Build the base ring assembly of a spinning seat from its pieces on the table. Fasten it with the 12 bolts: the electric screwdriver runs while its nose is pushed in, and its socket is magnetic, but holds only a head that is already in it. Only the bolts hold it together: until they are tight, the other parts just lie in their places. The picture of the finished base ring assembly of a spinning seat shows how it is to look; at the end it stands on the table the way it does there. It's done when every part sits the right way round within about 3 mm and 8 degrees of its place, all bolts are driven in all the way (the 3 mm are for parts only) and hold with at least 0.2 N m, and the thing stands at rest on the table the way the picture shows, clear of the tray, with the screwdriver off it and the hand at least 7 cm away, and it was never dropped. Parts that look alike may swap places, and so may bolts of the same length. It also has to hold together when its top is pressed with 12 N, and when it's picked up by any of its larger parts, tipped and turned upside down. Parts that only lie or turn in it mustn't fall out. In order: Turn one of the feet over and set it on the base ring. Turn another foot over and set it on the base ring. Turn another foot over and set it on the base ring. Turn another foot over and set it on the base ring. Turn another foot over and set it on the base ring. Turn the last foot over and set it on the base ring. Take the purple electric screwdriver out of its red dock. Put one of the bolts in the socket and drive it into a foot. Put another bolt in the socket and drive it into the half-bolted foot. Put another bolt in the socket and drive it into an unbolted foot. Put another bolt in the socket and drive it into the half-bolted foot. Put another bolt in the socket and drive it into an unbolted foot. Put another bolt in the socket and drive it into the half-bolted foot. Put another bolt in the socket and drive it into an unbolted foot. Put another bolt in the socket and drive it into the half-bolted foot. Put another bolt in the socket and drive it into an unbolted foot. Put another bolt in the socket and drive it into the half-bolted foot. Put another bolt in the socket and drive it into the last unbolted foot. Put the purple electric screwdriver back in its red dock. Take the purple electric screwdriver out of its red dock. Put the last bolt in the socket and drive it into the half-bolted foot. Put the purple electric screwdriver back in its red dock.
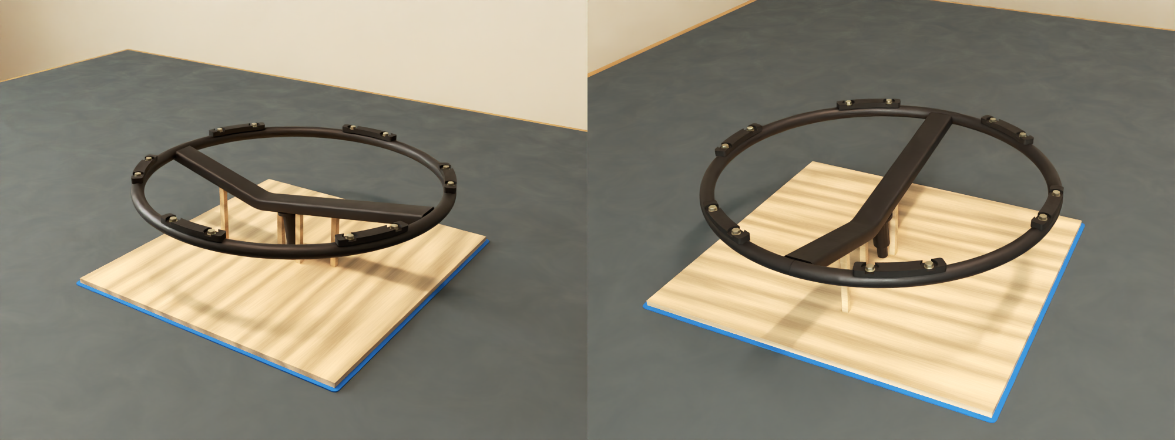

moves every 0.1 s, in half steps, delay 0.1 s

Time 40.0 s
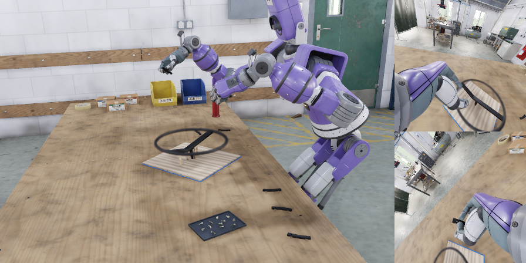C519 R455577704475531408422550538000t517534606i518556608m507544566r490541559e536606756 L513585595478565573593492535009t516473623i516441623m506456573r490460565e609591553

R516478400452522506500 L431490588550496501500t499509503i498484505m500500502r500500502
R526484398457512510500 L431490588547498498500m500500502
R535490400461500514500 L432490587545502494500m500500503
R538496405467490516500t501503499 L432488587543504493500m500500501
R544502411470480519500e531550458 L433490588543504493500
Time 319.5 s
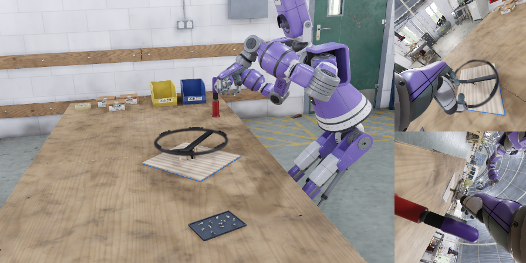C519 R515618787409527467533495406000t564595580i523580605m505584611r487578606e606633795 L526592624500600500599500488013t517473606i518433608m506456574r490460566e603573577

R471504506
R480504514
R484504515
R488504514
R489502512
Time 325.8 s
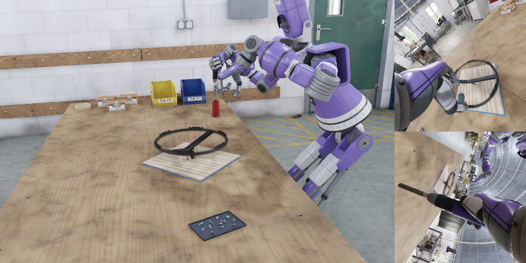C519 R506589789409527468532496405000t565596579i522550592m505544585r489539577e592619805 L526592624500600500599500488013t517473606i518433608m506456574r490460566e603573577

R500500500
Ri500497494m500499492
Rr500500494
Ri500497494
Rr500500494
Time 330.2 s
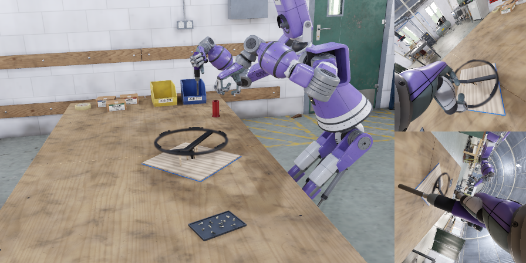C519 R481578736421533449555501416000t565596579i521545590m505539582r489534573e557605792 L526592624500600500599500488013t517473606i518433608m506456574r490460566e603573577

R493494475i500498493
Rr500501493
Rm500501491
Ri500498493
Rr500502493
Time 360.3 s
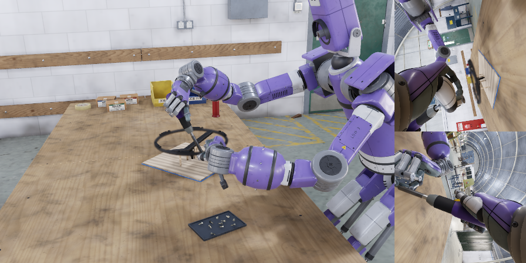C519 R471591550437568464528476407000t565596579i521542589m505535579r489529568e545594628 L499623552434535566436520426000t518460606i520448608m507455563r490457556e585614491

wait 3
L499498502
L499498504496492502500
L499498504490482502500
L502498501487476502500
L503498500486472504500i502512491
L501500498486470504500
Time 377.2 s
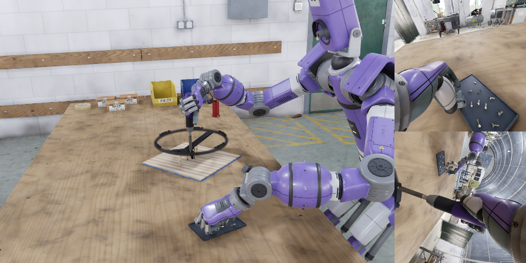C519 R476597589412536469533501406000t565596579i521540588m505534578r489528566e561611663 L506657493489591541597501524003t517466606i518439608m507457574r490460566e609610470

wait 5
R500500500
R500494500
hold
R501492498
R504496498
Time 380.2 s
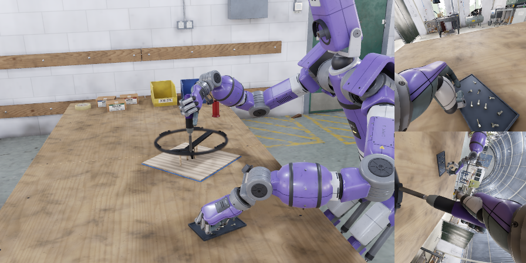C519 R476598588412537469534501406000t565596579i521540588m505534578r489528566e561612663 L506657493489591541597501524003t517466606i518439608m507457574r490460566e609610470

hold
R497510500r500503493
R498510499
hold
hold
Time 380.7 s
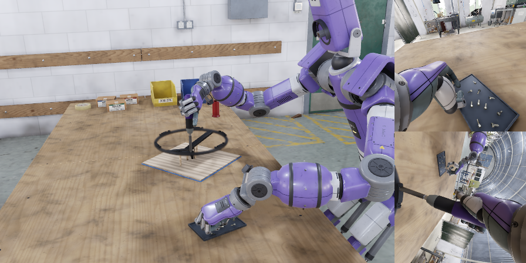C519 R476598588412537469534502406000t565596579i521540588m505534578r489528566e561612663 L506657493489591541597501524003t517466606i518439608m507457574r490460566e609610470

hold
hold
hold
hold
hold
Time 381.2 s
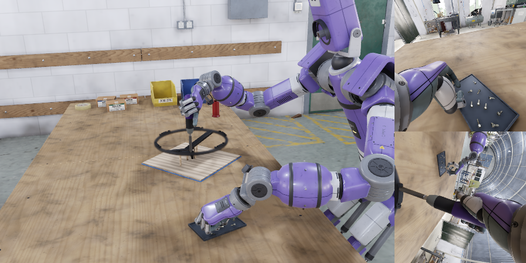C519 R476598588412537469534502406000t565596579i521540588m505534578r489528566e561612662 L506657493489591541597501524003t517466606i518439608m507457574r490460566e609610470

hold
hold
hold
R497508500
R497510500
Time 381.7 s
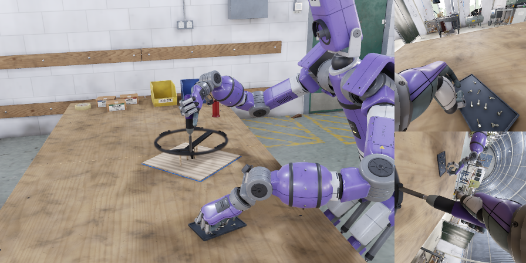C519 R476598588412537469534502406000t565596579i521540588m505534578r489528566e561612662 L506657493489591541597501524003t517466606i518439608m507457574r490460566e609610470

hold
hold
hold
hold
hold
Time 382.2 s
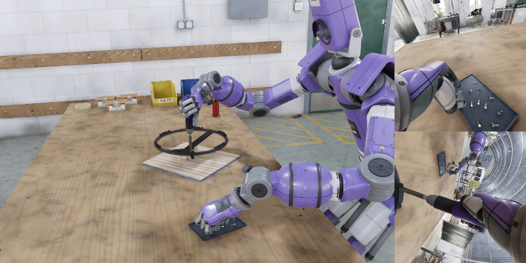C519 R476599588412537469534502406000t565596579i521540588m505534578r489528566e561612662 L506657493489591541597501524003t517466606i518439608m507457574r490460566e609610470

R497510500
hold
hold
hold
hold
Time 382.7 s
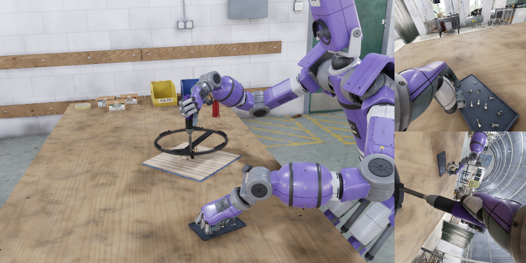C519 R476599588412537469534501406000t565596579i521540588m505534578r489528566e561612662 L506657493489591541597501524003t517466606i518439608m507457574r490460566e609610470

hold
hold
R500510500
hold
hold
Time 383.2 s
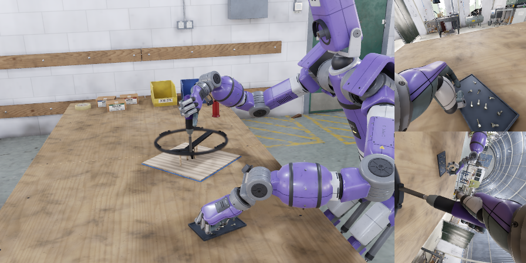C519 R476599588412537469534501406000t565596579i521540588m505534578r489528566e561612663 L506657493489591541597501524003t517466606i518439608m507457574r490460566e609610470

R498508499
hold
hold
hold
hold
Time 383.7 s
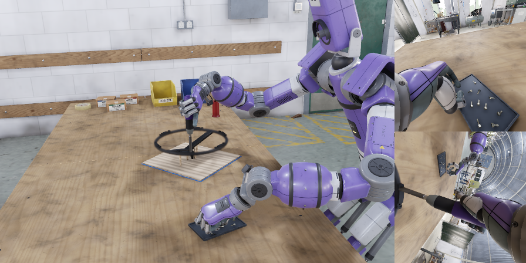C519 R476599588412537469534502406000t565596579i521540588m505534578r489528566e561612662 L506657493489591541597501524003t517466606i518439608m507457574r490460566e609610470

R498510499
hold
hold
hold
hold
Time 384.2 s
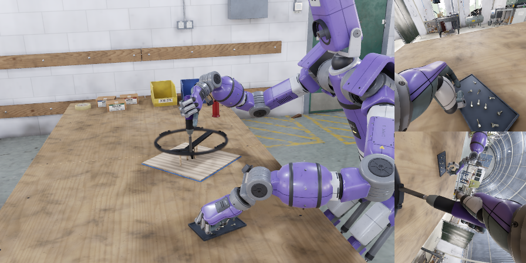C519 R476599588412537469534502406000t565596579i521540588m505534578r489528566e561612662 L506657493489591541597501524003t517466606i518439608m507457574r490460566e609610470

hold
hold
hold
hold
hold
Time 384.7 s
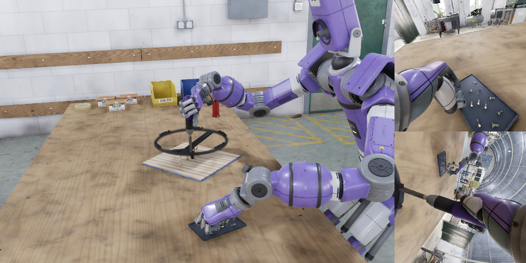C519 R476599588412537469534502406000t565596579i521540588m505534578r489528566e561612662 L506657493489591541597501524003t517466606i518439608m507457574r490460566e609610470

hold
hold
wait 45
R499508502 L497502503
R499504502 L495506512
R500500500 L491512522
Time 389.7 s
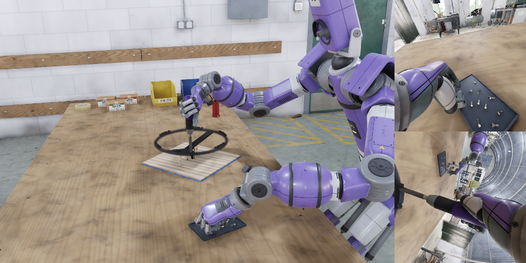C519 R476599588412537469534502406000t565596579i521540588m505534578r489528565e561612662 L506657494489591541597501524003t517466606i518439608m507457574r490460566e609610471

R498496499 L491516529498502499500
R498492499 L490518526
R498486499 L495518517
R498474499 L499516504
R500460500 L502510501
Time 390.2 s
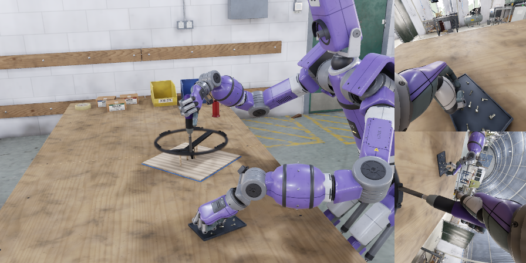C519 R476597588412537469534502406000t565596579i521540588m505534578r489528566e560611662 L504661499490591540597500523003t517466606i518439608m507457574r490460566e606613474

R502462501
R502464501
R502476501
hold
hold
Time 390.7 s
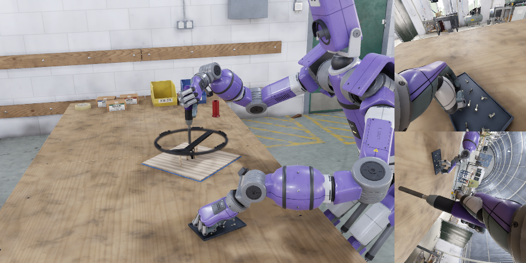C519 R476589588412536469533501406000t565596579i521540588m505534578r489528566e558607662 L504662499490591541597500523003t517466606i518439608m507457574r490460566e606613474

hold
hold
hold
hold
hold
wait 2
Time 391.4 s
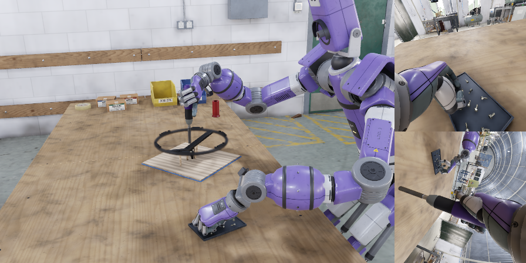C519 R476589588412536469533501406000t565596579i521540588m505534578r489528566e558607662 L504662499490591541597500523003t517466606i518439608m507457574r490460566e606613474

hold
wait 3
L500502500
L500504500
L502506501
hold
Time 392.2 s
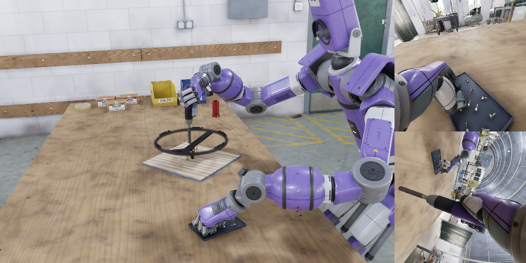C519 R476589588412536469533501406000t565596579i521540588m505534578r489528566e558607662 L504663499490591541597500523003t517466606i518439608m507457574r490460566e606613474

L500500500
Lt500501500
hold
hold
hold
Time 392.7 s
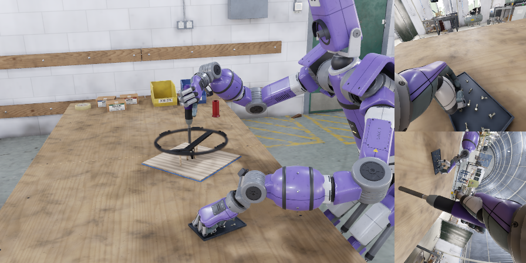C519 R476589588412536469533501406000t565596579i521540588m505534578r489528566e558608662 L504663499490591541597500523003t517466606i518440608m507457574r490460566e606613474

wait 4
L500502500
Lt500498500i500502500
L502504501t500495500i500505500
hold
Li501505500
L501502498i501505500
hold
Lt500502500i500501499
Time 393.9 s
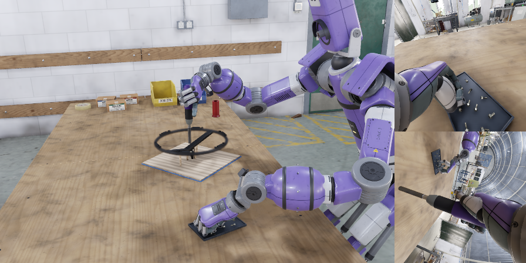C519 R476589588412536469533501406000t565596579i521540588m505534578r489528566e558608662 L504663499490591541597500523000t518462606i519446608m507457574r490460566e606613474

Lt500499498i500502498m500500498r500500498
Lt500498498i500503498m500500497r500500497
Lm500500497e502520513
Lt501493497i502507497m500500497r500500497
Lt501489495i502510494m500500497r500500497
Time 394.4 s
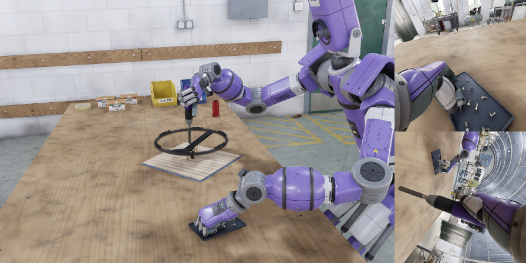C519 R476589588412536469533501406000t565596579i521540588m505534578r489528566e558608662 L504663499490591541597500523000t518462605i519448607m507457571r490460563e607616475

Lm500500497
Lt501489494i500511493m500500497r500499497
Lt502489494m500500497
Li502511493m500500497r500499497
Lm500500497r500499497
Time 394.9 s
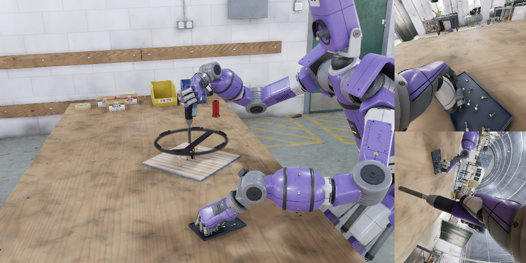C519 R476589588412536469533501406000t565596579i521540588m505534578r489528566e558608662 L504663499490591540597500523000t517461605i520448607m507457566r490459559e607616475

Lm500499498
Lm500499498r500499499
Lm500499499r500499499
hold
L500500500
L500494500
L500490500t502488493
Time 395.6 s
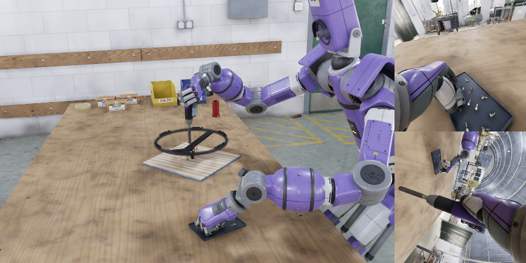C519 R476589588412536469533501406000t565596579i521540588m505534578r489528566e558608662 L504663499490591540597500523000t518461606i519449607m507456563r490457556e607616475

L500484500
L499484502
L499486502
L500490500
hold
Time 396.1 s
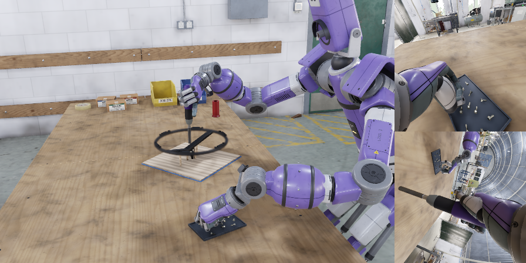C519 R476589588412536469533501406000t565596579i521540588m505534578r489528566e558608662 L504659499490591540597500523000t518461606i519449607m507456563r490457556e607615475

hold
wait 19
L500498500
L500486500
L499470502501502498500
L495446506505504494500
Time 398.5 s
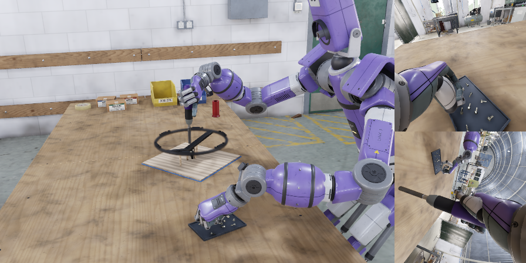C519 R476589588412536469533501406000t565596579i521540588m505534578r489528566e558608662 L504656500491591541597500523000t518461606i519449607m507456563r490457556e606614474

L488424511511506491500
L480410517515508486500
L473404522516512482500
L467398522518514479500
L469400518518514479500
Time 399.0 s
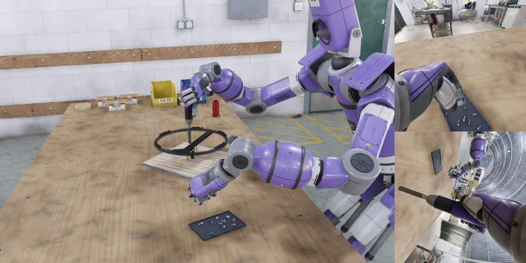C519 R476589588412536469533502406000t565596579i521540588m505534578r489528566e558608662 L499634504506585552598485514000t518461606i519449607m507455563r490457556e593605476

L470402516518512479500i502510494
R501498498 L471404517520512480500
R503496487498500496500 L477412523528512477500
R505494470497500492500 L489430530535510472500
R506488444492500485500 L505458539545504467500
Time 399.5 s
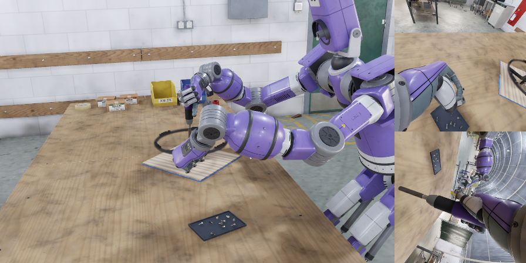C519 R476589586413538469533500406000t565596579i521540588m505534578r489528566e557607660 L494610510528568568593464498000t518461606i520449607m507455563r490457556e574589487

R508482422489500479500 L521484545554500465500
R507474405489498477500 L532508542559496466500
R506470396490498475500 L536518537559494469500
R507470392493498475500 L543528530562492472500
R507474395496500475500 L548534521564490476500e553596491
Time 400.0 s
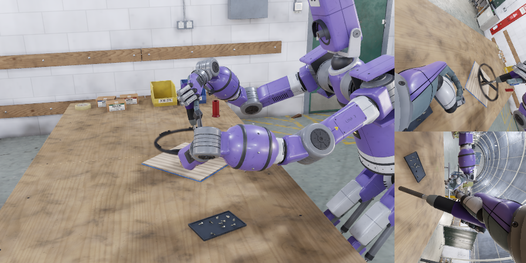C519 R478584564421550465533485407000t565596579i521540588m505534578r489528565e550604647 L501608521538522590581446479000t518461606i520449607m507455563r490457556e573594491

R508476397496500478500r499503493 L552540511565488480500
R507476395499498477500 L554544505567486482500
R506476399500498479500 L553544504564486482500i502510493
R507474405502498480500r500503493 L547538504559486485500
R508480412503500481500 L536528505545490489500
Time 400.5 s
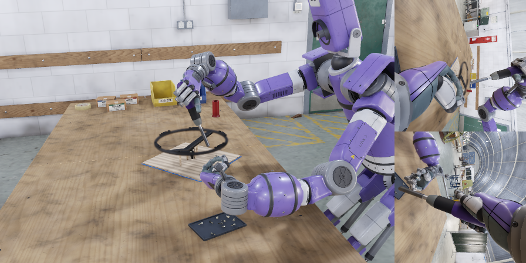C519 R480578535434565463530477407000t565596579i521540588m505534578r489528565e544590621 L514617524525459588576452456000t517460606i519449608m507455563r490457556e593624493

R512488420503500484500 L524520503531494492500
R518508444r500503493 L513510501
R522526466501500496500
R520532486 L500500503500500500500
R517524493
